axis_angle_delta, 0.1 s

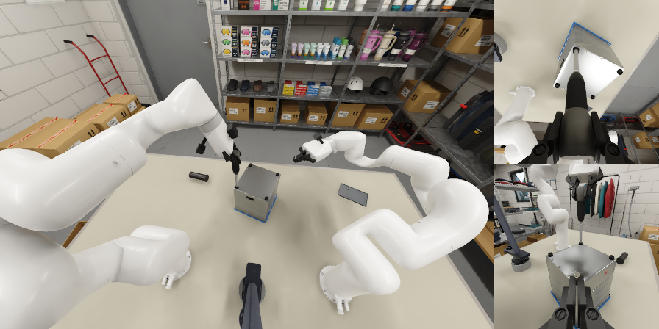R 492 -171 1028, -51 85 -12, 86 51 -1, 2. L 350 103 1148, 6 -42 -91, 99 14 0, 34. Camera -81 9 1568, 68 8 -73, 11 -99 0

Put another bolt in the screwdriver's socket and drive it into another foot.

right position: -0.9 1.5 -0.1; rotation: 0.90 0.42 -0.10 4.8
left position: 0.0 0.0 -0.5; rotation: 0.82 0.44 -0.36 0.2; gripper: 2.0
